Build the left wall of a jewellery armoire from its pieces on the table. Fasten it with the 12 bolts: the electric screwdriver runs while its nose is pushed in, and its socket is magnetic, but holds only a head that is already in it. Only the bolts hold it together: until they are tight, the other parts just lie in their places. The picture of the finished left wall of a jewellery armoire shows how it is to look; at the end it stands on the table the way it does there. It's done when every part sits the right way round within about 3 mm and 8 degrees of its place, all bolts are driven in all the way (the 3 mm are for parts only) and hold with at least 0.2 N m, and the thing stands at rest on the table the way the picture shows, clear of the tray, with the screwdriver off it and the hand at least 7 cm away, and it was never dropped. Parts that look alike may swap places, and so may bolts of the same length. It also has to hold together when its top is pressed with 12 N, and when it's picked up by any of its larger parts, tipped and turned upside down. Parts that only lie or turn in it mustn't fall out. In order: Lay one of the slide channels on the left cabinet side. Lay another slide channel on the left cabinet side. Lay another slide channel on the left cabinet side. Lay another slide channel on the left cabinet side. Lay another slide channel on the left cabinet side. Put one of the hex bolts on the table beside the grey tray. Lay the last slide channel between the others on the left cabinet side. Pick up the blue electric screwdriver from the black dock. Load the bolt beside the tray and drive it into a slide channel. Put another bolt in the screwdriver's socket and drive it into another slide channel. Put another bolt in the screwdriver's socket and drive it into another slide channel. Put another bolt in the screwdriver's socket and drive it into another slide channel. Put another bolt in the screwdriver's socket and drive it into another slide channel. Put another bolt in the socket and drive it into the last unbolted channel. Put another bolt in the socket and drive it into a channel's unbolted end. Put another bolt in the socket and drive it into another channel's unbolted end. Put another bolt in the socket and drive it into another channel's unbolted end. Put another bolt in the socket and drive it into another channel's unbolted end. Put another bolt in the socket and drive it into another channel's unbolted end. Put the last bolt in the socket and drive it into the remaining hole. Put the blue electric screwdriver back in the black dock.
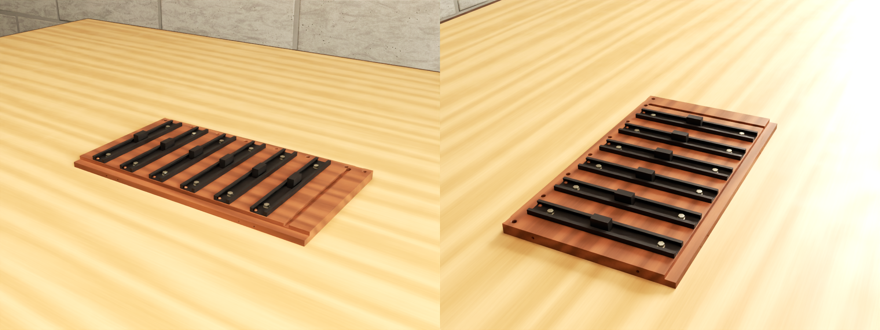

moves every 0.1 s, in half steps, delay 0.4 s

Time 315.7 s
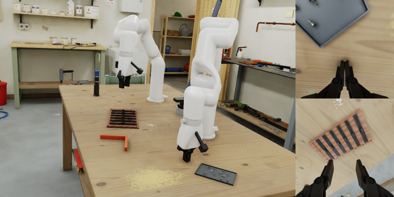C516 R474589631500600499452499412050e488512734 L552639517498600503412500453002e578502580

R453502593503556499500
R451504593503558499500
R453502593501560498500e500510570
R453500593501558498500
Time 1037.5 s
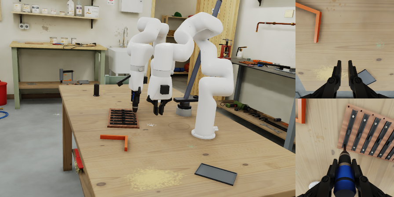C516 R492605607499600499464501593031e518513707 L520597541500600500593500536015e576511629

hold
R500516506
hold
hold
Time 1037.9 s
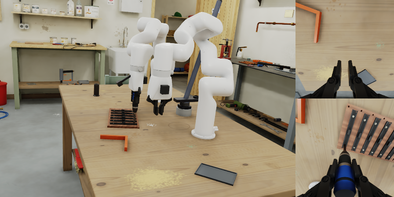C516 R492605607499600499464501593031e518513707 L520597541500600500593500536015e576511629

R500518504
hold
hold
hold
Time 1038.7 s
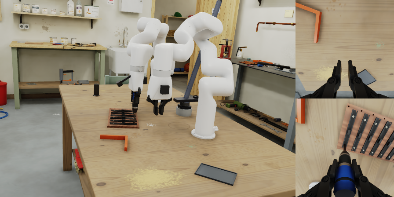C516 R492605607499600499464501593031e518513707 L520597541500600500593500536015e576511629

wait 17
R501512503504496501500
R500502500504492501500
R498496499502492501500
R498494499
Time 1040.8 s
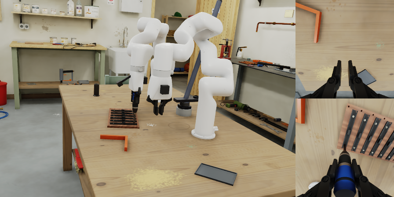C516 R492605607499600499464501593031e518513707 L520597541500600500593500536015e576511629

R499488497
R499480497
R498478499
R498486499500498500500
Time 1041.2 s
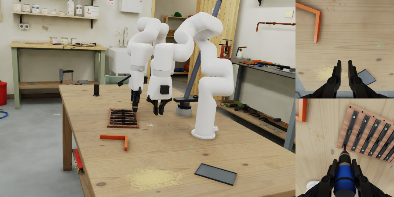C516 R492604607499600500460500592031e518513707 L520597541500600500593500536015e576511629

hold
hold
hold
hold
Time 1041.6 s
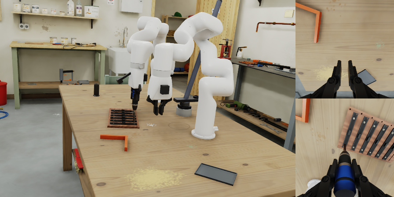C516 R491601607499600499460500592031e518513707 L520597541500600500593500536015e576511629

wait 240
R500488500
R500472500
R501446498
R503430499
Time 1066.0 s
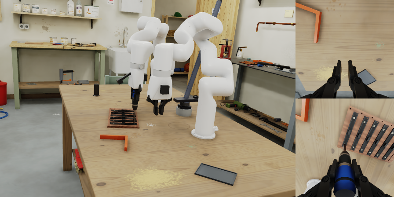C516 R492601607499600500459500591031e518513707 L520597541500600500593500536015e576511629

R501414503
R498400506
R482410525500502500500
R467440556
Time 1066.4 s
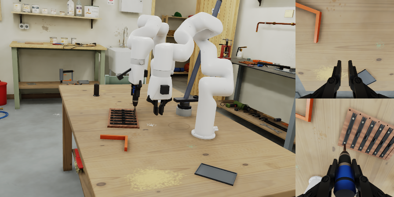C516 R492594607499600500459500591031e518512709 L520597541500600500593500536015e576511629

R452470578
R451486588 L500500500
R454496592
R450498595500502500500
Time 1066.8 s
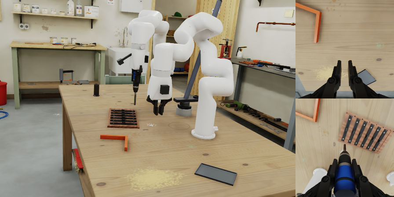C516 R490576610498600499459500591031e519510713 L520597541500600500593500536015e576511629

R448500596
R446500595
R448502594
R450498590
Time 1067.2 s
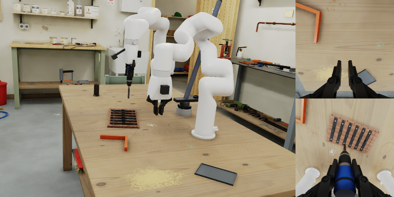C516 R480573629499600499460500591031e519504727 L520597541500600500593500536015e576510629

R452496589502502501500
R452496589
R452496589
R447498591500502500500e509502546
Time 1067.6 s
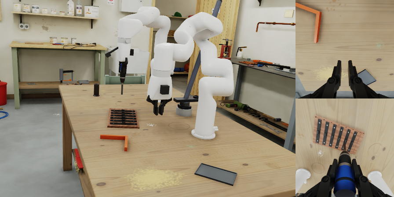C516 R469574649499600499460500592031e522501741 L520597541500600500593500536015e576510629

R450498590
R452498589
R452498591
R452500589501502498500
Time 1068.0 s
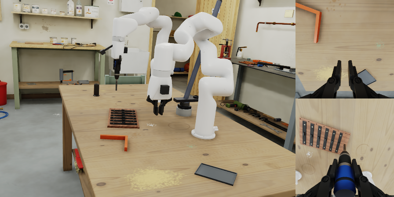C516 R460573667498600500461500592031e525501752 L520597541500600500593500536015e576510629

R452500589
R451500593502502501500
R452496591
R452496589e501504515
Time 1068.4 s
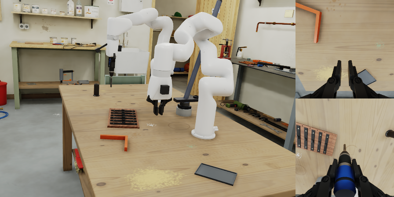C516 R448573688499600499462500592031e527502760 L520597541500600500593500536015e576510629

R449494592500502500500
R450494590
R449496592
R449498592
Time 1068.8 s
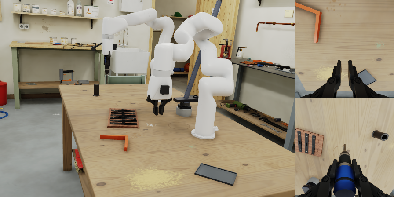C516 R438574708499600500463499593031e529503764 L520597541500600500593500536015e576511629

R449498592
R451498588
R457510582500502500500
R462522569
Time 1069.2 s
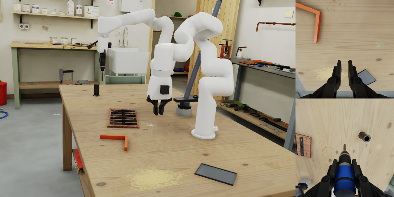C516 R427573728499600500463500593031e529503764 L520597541500600500593500536015e576511629

R475538546
R485546522
R495550507
R499552502
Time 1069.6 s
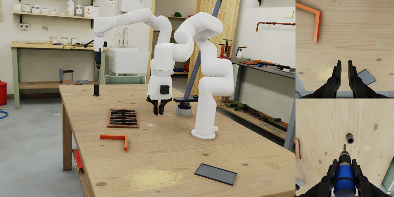C516 R418574744499600499464500593031e524502760 L520597541500600500593500536015e576511629

R500550500
R501550498
R501548498
R502548501
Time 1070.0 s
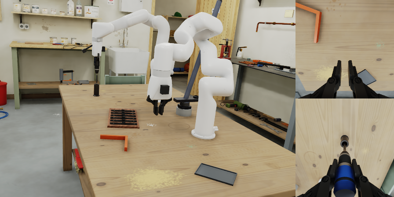C516 R415583751499600500464500593031e520501756 L520597541500600500593500536015e576511629

R502542501
R500530500
R501518498
hold
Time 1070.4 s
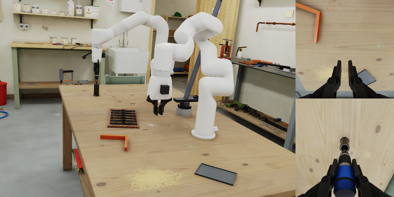C516 R415595750499600500464500593031e517501753 L520597541500600500593500536015e576511629

R500498500
hold
hold
hold
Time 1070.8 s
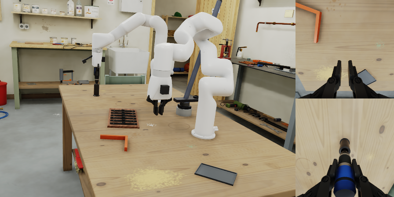C516 R415601751499600500464500593031e515502750 L520597541500600500593500536015e576511629

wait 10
R500500500
R498504499
R498508499
R498508499
R499508502
R500510500
R500510500
